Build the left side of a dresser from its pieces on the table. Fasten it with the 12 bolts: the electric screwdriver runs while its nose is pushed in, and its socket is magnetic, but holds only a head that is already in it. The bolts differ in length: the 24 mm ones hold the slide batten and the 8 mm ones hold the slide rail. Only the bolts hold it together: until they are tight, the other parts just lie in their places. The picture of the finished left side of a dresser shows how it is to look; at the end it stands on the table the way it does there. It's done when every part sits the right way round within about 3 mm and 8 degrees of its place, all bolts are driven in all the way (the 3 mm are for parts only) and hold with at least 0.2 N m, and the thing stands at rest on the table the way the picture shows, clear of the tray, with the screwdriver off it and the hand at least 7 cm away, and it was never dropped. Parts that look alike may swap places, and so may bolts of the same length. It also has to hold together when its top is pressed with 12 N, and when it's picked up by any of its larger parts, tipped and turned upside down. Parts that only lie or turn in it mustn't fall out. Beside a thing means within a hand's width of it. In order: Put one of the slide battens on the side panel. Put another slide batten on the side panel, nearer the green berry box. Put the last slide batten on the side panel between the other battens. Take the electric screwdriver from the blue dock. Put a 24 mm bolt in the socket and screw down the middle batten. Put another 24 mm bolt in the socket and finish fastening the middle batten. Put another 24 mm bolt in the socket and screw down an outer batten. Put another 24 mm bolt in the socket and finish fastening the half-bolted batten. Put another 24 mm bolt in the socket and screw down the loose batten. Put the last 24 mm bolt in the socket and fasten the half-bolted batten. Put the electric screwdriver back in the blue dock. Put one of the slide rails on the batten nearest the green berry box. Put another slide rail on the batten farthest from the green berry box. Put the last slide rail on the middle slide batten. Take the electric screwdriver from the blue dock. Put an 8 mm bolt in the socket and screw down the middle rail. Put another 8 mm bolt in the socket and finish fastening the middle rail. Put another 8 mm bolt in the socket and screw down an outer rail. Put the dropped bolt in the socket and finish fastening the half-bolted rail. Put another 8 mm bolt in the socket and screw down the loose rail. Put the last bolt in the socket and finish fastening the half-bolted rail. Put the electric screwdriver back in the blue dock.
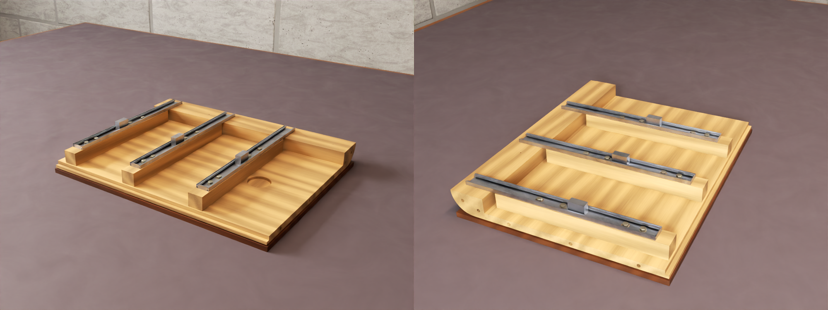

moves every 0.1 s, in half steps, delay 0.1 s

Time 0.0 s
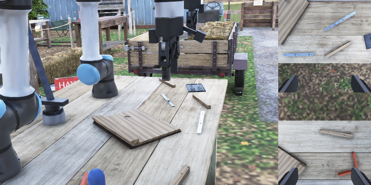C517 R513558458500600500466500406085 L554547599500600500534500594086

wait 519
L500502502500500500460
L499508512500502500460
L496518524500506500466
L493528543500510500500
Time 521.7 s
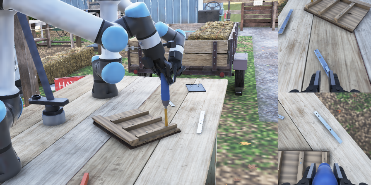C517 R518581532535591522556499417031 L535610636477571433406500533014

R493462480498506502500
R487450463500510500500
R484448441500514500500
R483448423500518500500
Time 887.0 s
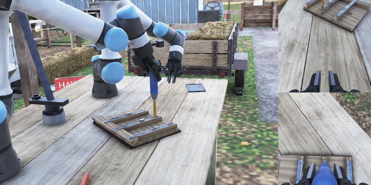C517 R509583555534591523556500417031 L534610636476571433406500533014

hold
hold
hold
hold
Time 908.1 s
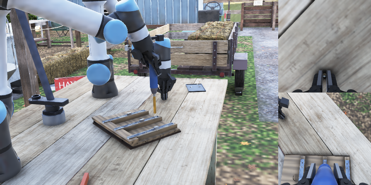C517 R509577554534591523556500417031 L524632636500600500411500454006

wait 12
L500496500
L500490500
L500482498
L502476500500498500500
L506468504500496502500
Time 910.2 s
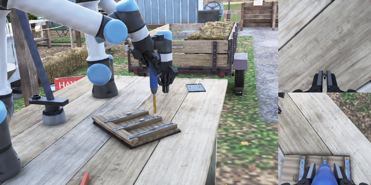C517 R509577554534591523556500417031 L528622638500600500415500447006

L578464551500458502500
L584476554500454500500
L588488556500452500500
L586502554500452500500
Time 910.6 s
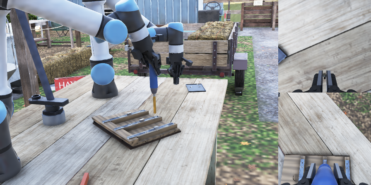C517 R509577554535591523556500417031 L544614648500600500435499424006

L584516552502452500500
L584532552502452498500
L580542551502456498500
L573546545500460498500
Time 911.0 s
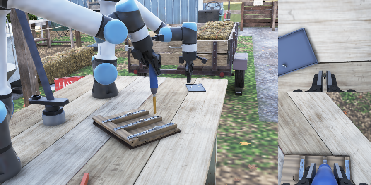C517 R509577554535591523556500417031 L565619661499600500471499404006

L565546538500464498500
L548544529502474498500
L531536518502484498500
L515526507500492498500
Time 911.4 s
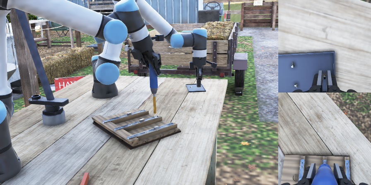C517 R509577554534591523556500417031 L577627668499600500493500400006

L506516502
hold
L500502500
hold
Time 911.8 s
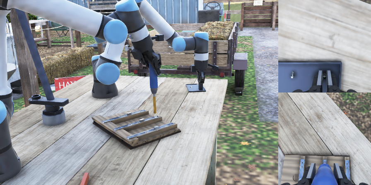C517 R509577554534591523556500417031 L579631669500600500496500400006

hold
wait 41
L500500500500498500506
hold
hold
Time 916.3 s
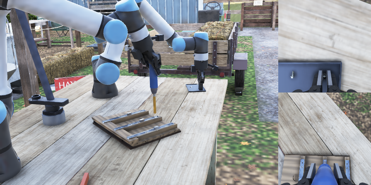C517 R509577554534591523556500417031 L579631669500600500497500400006

hold
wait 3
L500498498
L502494496
L500486498
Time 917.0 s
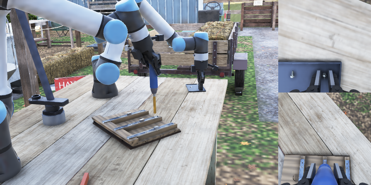C517 R509577554534591523556500417031 L579631669500600500497500400013

L498480500
L492474501
L484474501500500500496
L480472501
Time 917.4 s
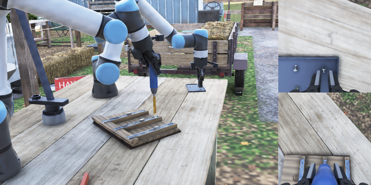C517 R509577554534591523556500417031 L578626668500600500497500400013

L478476500
L484482499
L490490501
L494494500
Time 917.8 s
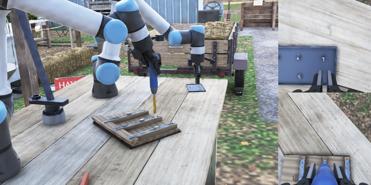C517 R509577554534591523556500417031 L574622668500600500497500400007

hold
hold
hold
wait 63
L500500500500500500503
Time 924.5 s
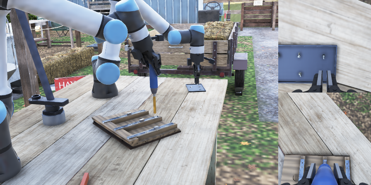C517 R509577554534591523556500417031 L574621669500600500497500400007

hold
L500500500500500500504
hold
L500500500500500500497
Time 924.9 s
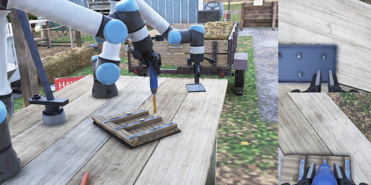C517 R509577554534591523556500417031 L574621669500600500497500400011

hold
hold
hold
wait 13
L502502500
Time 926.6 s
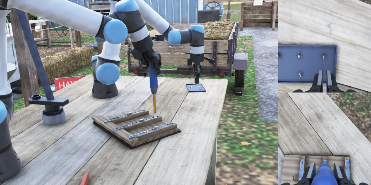C517 R509577554534591523556500417031 L574621669500600500497500400006

L504510502
L506520502
L508530501500498500500
L510534501
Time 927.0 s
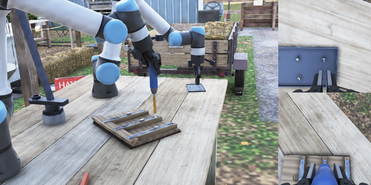C517 R509577554534591523556500417031 L575624669500600500497500400006

L508526501500498500500
L504514500
L500508500
L500508500
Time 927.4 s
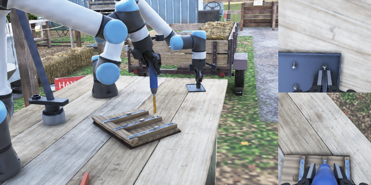C517 R509577554534591523556500417031 L576629669500600500499500400006

L500506500
L500506500
L500506500
L502506500
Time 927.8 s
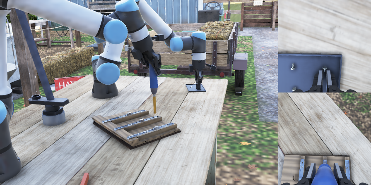C517 R509577554534591523556500417031 L576631669500600500499500400006

L506502500
L510500501500502500500
L516500501500504500500
L520500501
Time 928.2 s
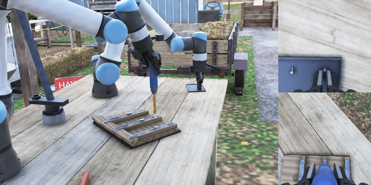C517 R509577554534591523556500417031 L578631669500600500498500400006

L518502499500502500500
L514504499
L508504499
L506504500
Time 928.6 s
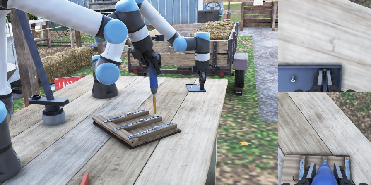C517 R509577554534591523556500417031 L581631669500600500496500400005

hold
L504504500500500500495
hold
hold
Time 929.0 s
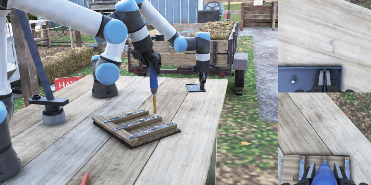C517 R509577554534591523556500417031 L581631669499600500496500400002

L502504500500500498500
hold
hold
hold
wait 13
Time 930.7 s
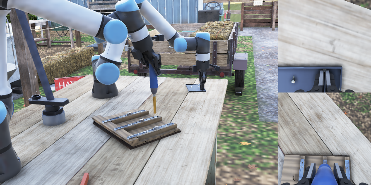C517 R509577554534591523556500417031 L581631669500600500496500400002

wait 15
R503494510504500498500 L502500498
R506488522512500497500 L500496498
R511478539522500492500 L498482496498504498500
R516472557531500490500 L492466495496510496500
R521472575541500485500 L479456485492522495500
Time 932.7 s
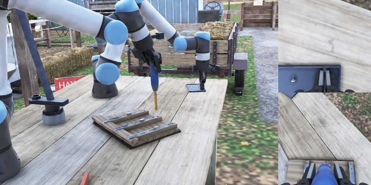C517 R510575559537587531556506417031 L581630668500600499495499400002

R526476588547500483500 L466454476485534491500
R527488594551500482500 L458458469479546487500
R525500593553498482500 L451468461475554486500
R520516585547498483500 L447474456475558484500
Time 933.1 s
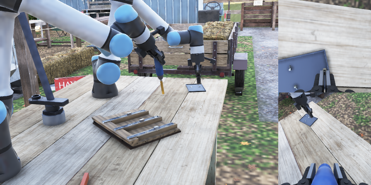C517 R516570578547568556557525422031 L575620664506599489471491405002

R517526577539498485500 L445476456473560482500
R514528561529500490500 L445480456473560484500
R513532545520500495500 L443482456473562484500
R510522525510500495500 L443486456473562484500
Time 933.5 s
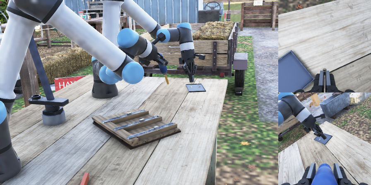C517 R520575594552545572561540431031 L563615654509594467431482430002

R505514514 L443488456473562484500
R502506506 L441490454473562484500
L441492456473562484500
L443498458473560486500
